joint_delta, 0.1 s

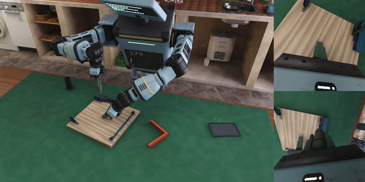R joints 114 47 -76 122 -89 102 -25, 427 -197 161, 0 -3 -100, -98 -17 0, 35. L joints 123 3 -124 71 -32 27 -61, 555 -117 29, 0 -67 -74, -100 0 -1, 0. Torso joints 363. Base. Camera 1361 321 889, -76 -23 -60, -28 96 -1

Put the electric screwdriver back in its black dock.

R514497511496519514502490 L497498498497499501500500 B500500500
